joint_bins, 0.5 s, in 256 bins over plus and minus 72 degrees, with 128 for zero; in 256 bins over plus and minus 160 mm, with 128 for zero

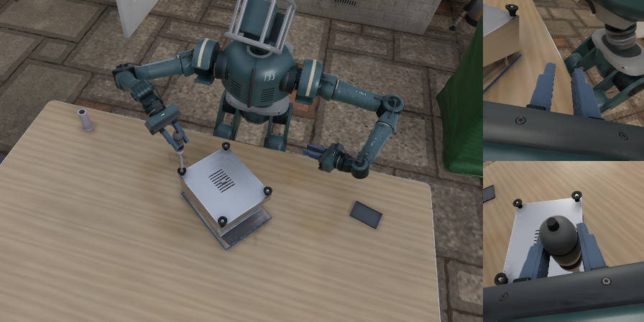R joints 79 62 -51 109 -72 63 -13, 493 -168 348, 43 73 -53, 86 -50 0, 32. L joints 62 86 -71 107 -20 89 79, 294 264 215, -37 -89 -27, -92 40 -4, 22. Torso joints 312. Base. Camera 1210 154 1332, -58 -9 -81, -23 97 6

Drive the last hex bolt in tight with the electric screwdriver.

125 130 128 130 128 125 126 1 128 128 128 128 128 128 128 50 128 128 128 128
